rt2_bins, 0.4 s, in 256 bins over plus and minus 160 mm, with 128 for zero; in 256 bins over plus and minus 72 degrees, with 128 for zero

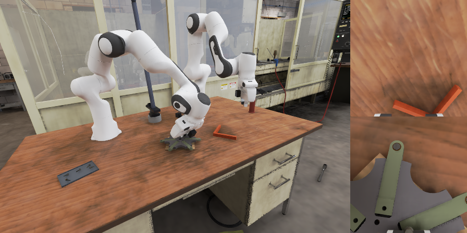R 408 20 46, -54 -9 -83, -17 99 0, 8. L 480 402 170, 0 0 -100, 87 -49 0, 30. Camera 1143 -393 473, -84 42 -35, 47 88 -6

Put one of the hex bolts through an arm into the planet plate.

0 128 128 128 128 128 128 181 128 128 128 128 128 128 158
